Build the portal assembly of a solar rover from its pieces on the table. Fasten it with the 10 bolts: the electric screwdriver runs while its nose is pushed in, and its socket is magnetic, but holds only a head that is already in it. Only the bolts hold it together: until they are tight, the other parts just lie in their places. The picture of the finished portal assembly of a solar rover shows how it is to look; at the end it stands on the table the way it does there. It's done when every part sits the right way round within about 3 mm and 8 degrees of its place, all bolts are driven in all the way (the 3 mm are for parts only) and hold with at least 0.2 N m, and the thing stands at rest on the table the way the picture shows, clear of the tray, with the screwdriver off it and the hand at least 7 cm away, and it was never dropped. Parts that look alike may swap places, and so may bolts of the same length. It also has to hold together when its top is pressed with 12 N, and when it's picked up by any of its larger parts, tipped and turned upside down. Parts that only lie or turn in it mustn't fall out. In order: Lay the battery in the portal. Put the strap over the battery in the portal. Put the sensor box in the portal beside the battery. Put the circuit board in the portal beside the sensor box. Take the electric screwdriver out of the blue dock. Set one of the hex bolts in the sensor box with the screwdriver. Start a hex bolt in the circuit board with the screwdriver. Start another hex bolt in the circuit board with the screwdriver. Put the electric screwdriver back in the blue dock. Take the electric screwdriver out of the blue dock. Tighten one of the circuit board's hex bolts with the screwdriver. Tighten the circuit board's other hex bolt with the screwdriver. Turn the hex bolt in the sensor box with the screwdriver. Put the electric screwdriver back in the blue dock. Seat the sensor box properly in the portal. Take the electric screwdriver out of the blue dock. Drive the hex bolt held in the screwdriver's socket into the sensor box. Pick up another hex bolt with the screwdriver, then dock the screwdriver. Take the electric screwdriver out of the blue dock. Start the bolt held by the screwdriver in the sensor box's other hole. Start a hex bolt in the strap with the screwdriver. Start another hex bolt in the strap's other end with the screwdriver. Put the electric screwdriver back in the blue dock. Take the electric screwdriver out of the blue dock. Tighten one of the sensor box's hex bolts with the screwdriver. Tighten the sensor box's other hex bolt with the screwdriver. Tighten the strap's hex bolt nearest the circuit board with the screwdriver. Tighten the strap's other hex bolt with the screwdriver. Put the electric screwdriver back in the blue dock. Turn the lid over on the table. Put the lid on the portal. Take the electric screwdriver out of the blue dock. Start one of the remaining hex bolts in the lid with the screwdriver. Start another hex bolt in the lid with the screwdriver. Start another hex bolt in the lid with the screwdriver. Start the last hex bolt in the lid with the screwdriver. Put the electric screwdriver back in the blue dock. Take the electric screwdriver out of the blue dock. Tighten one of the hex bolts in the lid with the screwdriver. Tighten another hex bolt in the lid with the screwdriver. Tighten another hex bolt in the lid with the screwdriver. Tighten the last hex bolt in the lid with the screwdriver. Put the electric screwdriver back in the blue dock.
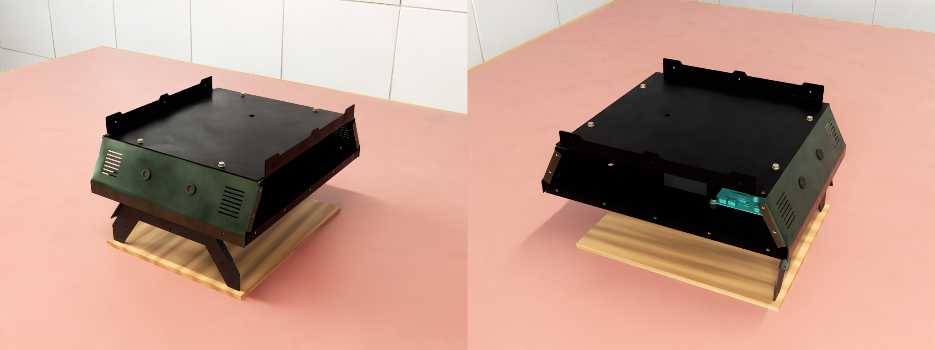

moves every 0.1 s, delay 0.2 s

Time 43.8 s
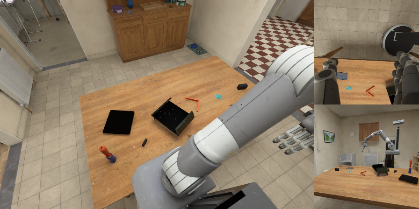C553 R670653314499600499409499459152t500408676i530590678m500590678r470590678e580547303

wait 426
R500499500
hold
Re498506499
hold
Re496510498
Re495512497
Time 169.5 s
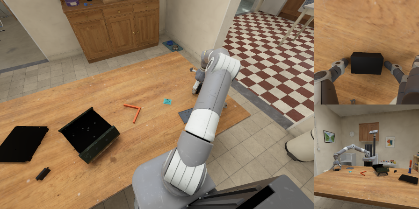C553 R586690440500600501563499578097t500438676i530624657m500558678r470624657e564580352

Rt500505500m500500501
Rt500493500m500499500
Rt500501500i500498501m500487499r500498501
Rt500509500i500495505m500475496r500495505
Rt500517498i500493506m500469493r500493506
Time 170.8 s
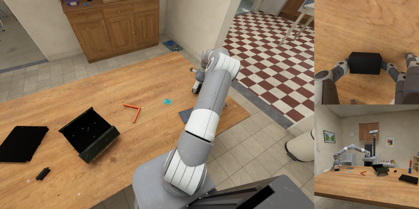C553 R586690440500600501563499578075t500446676i530607670m500544678r470607670e564580352

Ri500494503r500494503
R500498500i500494502r500494502
R500494500
R500489499i500498501r500498501
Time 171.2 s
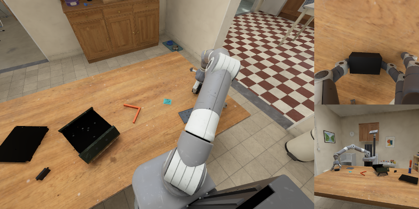C553 R586690440500600501563499578075t500446676i530599674m500544678r470599674e564580352

R500482499
R500479499
R500481500
R499486500
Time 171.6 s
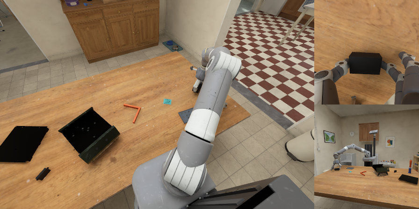C553 R586684440500600501563499577075t500446676i530595676m500545678r470595676e563576350

R499493500
hold
hold
hold
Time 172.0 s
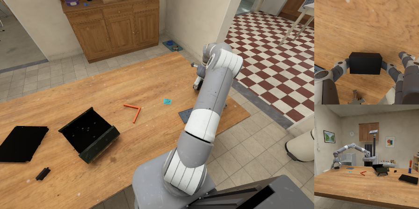C553 R586679440500600501563499578075t500446676i530595676m500545678r470595676e563575350

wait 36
R497499500500499500500
R489497501500496500500
R479494502500493500500
R468490503500489500500
R460488503499486500500
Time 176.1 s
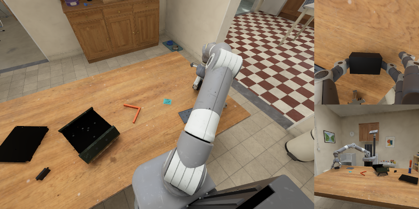C553 R584679440500600501561499579075t500446676i530595676m500545678r470595676e562574350

R455486504499484499500
R453485504500483500500
R453484504500483500500e485491500
R453484504499483500500
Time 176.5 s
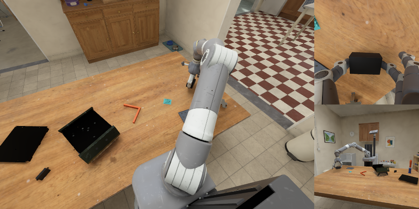C553 R567674442500600501544499590075t500446676i530595676m500545678r470595676e555570350

R452485502499483500500
R451485499500483500500
R453485496500483500500
R452488494499482500500
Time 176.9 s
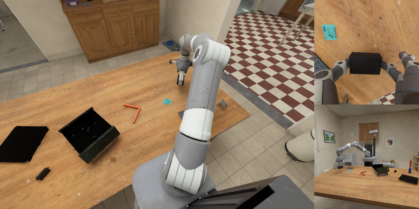C553 R546668443500600500518500598075t500446676i530595676m500545678r470595676e547566350

R451490493499482500500
R450491491499482501500e486494498
R451491492500482501500
R453491491500483500500
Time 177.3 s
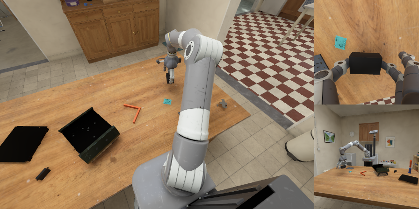C553 R524662441501600500490500600075t500446676i530595676m500545678r470595676e539562349

R454492487499482500500
R455492483500482500500
R456492482500482500500
R456493480499482501500e489495495
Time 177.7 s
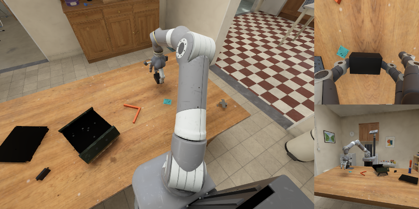C553 R503659437501600500463501593075t500446676i530595676m500545678r470595676e532559348

R456495479499482501500
R458495480500483500500
R456495479500482500500
R458496478499482500500
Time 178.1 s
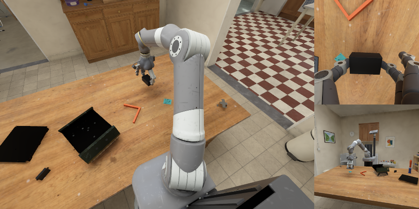C553 R483656428500600500438500579075t500446676i530595676m500545678r470595676e526556345

R461495477499482500500e489497497
R462495475500482501500
R463495473500482501500
R465495471500482500500
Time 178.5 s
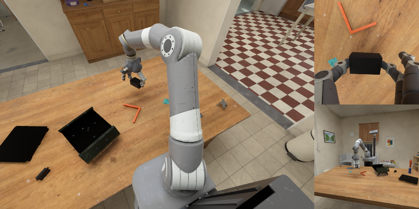C553 R464654418501600499419501559075t500446676i530595676m500545678r470595676e519554343

R466494470499483500500
R467494468499483501500
R468495468500482501500e492496494
R470496467500482500500
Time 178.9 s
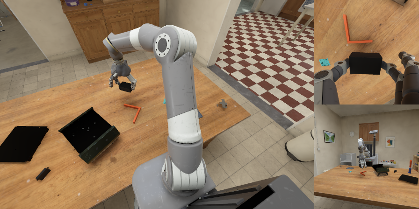C553 R448652405501600499406501534075t500446676i530595676m500545678r470595676e514551340

R471496466499482500500
R471496464499482501500
R471496463499482501500
R472497463499482500500
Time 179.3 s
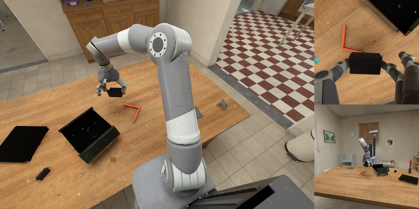C553 R433650390500600499400500506075t500446676i530595676m500545678r470595676e510549337

R474498464499483500500e491499496
R477499464500483501500
R479499463499482501500
R481500461499482501500
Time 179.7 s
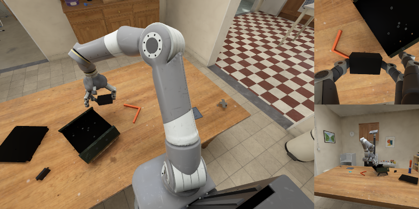C553 R421649374500600498402500478075t500446676i530595676m500545678r470595676e506548334

R483503461499482501500
R486504462499482501500
R487505461500482501500
R488506460500483501500e493501498
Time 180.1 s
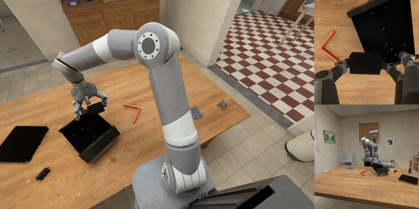C553 R412650356500600497412498452075t500446676i530595676m500545678r470595676e502547332

R489507462499483501500
R491512469499485501500
R493519478499491500500
R496524488499495500500
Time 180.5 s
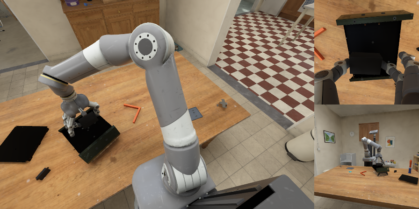C553 R407653339499600497429497430075t500446676i530595676m500545678r470595676e499547331

R499527496
R500526499
R501519500
R501512500
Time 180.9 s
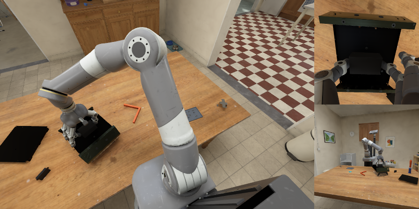C553 R405663332500600496436497423075t500446676i530595676m500545678r470595676e494551333

R501504499
hold
hold
hold
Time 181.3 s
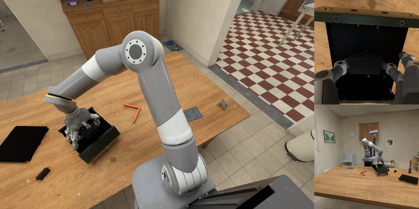C553 R405669332500600496436497423075t500446676i530595676m500545678r470595676e492553335

hold
hold
hold
hold
hold
hold
hold
hold
hold
hold
hold
hold
hold
hold
hold
hold
hold
Rm500468492
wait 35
R500500500
R498503500501500501500
R497505500
R498505499
R499504499
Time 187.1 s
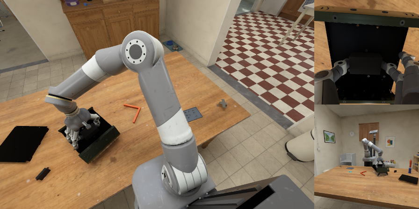C553 R404670332499600497436497423075t500446676i530595676m500545678r470595676e492553335

hold
hold
hold
hold
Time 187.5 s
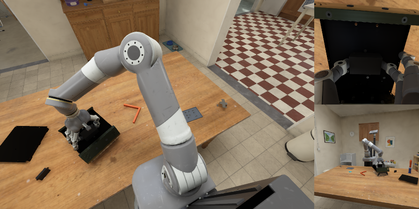C553 R404672332499600497436497423075t500446676i530595676m500545678r470595676e491554335

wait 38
R500499502
hold
hold
hold
hold
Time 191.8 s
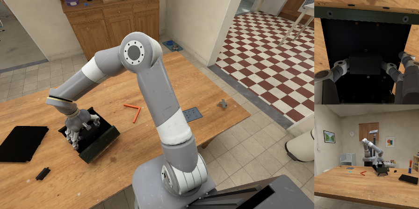C553 R404672332499600497436497423075t500446676i530595676m500545678r470595676e491554335

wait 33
R501500500t500517498m500472494
Rt500507500m500488499
Rt500499500m500501500
R500500500t500498500m500502500
Rt500497501m500502500
Rt500496501m500503500
Rt500490501i500512494m500512500r500512494
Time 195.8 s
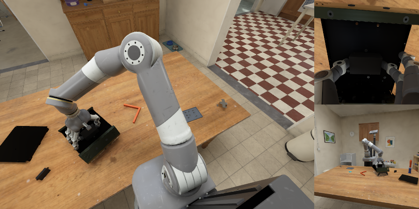C553 R404672332499600497436497423080t500444676i530595676m500547678r470595676e491554335

Rt500490500i500519489m500514500r500519489
Rt500492499i500522486r500519488
Rt500497499i500516489r500516489
Rt500501499i500511492m500501500r500511491
Rt500503500i500506495r500508494
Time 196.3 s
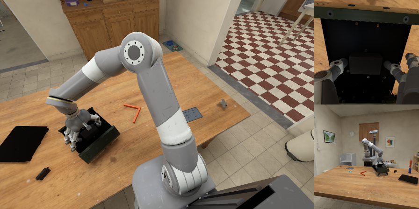C553 R404672332499600497436497423103t500434677i530612667m500560678r470611667e491554335

Ri500503497
Rt500502500r500502498
Ri500504496
Ri500505496r500501499
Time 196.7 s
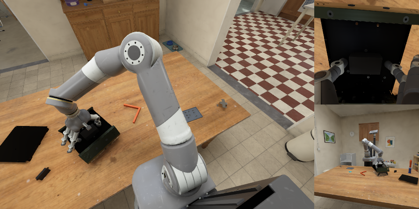C553 R404672332499600497436497423103t500435676i530622660m500561678r470624657e491554335

Rr500505496
Rr500505496
Ri500501499
hold
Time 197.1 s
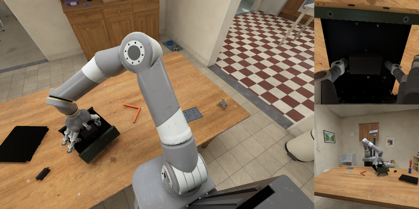C553 R404672332499600497436497423102t500436676i530624658m500561678r470622659e491554335

hold
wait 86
R500497500
R501492500
R501485500
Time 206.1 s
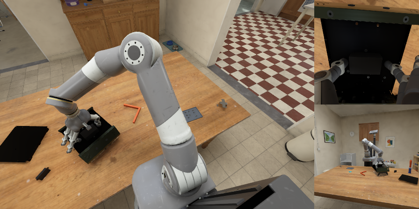C553 R404672332499600497436497423102t500436676i530625657m500561678r470623658e491554335

R500480500
R501475500e509491495
R503470500500501500500
R512472503500504500500
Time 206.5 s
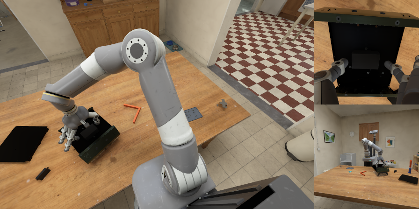C553 R404664332498600497436497423102t500436676i530625657m500561678r470623658e493551333

R526483507500509500500
R538494513500514500500
R545501516500516499500
R546503515500516499500m500501500e531485487
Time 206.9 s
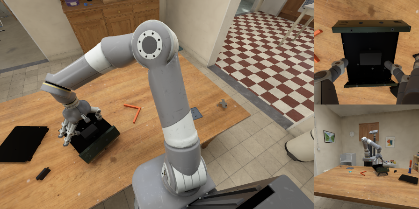C553 R412655335497600498429496430102t500436676i530625657m500561678r470623658e502545329

R546503513500516499500
R548502514500516499500
R548502515499516500500
R548502516499517500500
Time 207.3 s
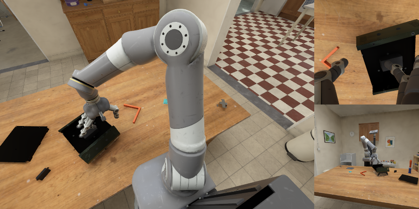C553 R433656341497600499413497450102t500436676i530625657m500562678r470623658e515537321

R548503515500517499500
R547503514500516499500
R547503515500516499500
R548503516500516499500
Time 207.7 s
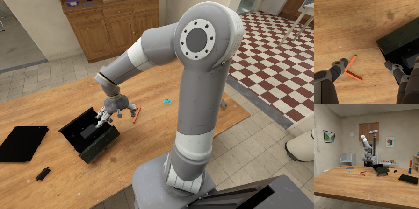C553 R454657348497600499403496474103t500436676i530625657m500562678r470623658e525531310

R548503514500516499500
R548504512500516499500e505496482
R548505513500516499500
R549504513500517499500
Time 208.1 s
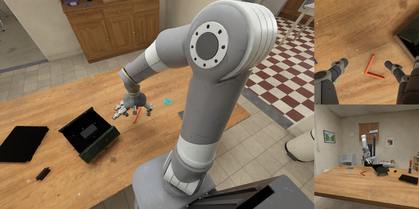C553 R476659355497600500400497499103t500436676i530625657m500562678r470623658e529528299

R548502512500517499500
R548501511500516499500
R547501512500516499500
R546502514500516499500
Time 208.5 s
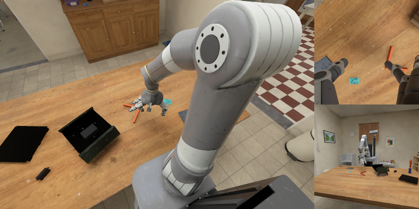C553 R497660361497600500403497525103t500436676i530625657m500562678r470623658e531526293

R545501515500516499500
R546501516500516499500
R548502515500516499500e519504507
R549503514500516499500
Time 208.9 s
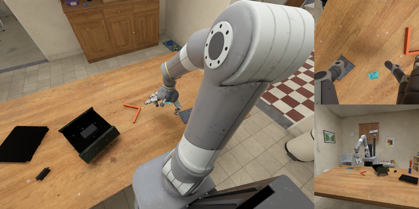C553 R518661367497600500413497548103t500436676i530625657m500562678r470623658e535527293

R550503515500517499500
R548503515500517499500
R546504514500516499500
R546504514500516499500e522508510
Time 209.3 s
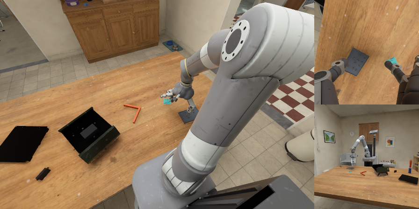C553 R543662375497600501430498572103t500436676i530625657m500562678r470623658e546530298

R547504515500516499500
R549504515500516499500
R548503514500516499500
R547502514501516499500
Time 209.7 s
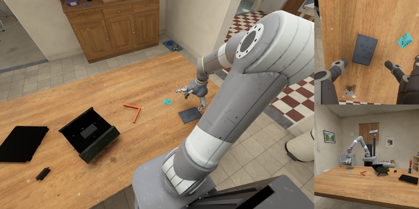C553 R562664381498600501448498585103t500436676i530625657m500562678r470623658e554533302

R547501514501516499500
R547501514500516499500e521514510
R548502513500516499500
R549503512500517499500
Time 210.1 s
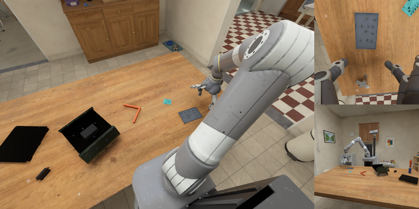C553 R584665387499600501471498596103t500436676i530625657m500562678r470623658e562538307

R548503512500517499500
R547503513500516499500
R546503515500516499500
R542504514501515499500
